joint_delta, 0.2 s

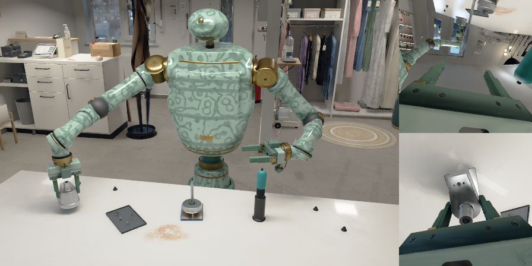R joints 52 47 -43 61 93 -103 -5, 527 -464 74, 0 1 -100, -65 76 0, 61. L joints -13 45 -1 115 150 -61 104, 363 197 213, 34 -94 0, 94 34 -1, 92. Torso joints 343. Base. Camera 1554 244 735, -92 -18 -35, -19 98 0

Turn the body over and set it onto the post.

R506512503548560449525490 L499500501500500500500500 B500500500
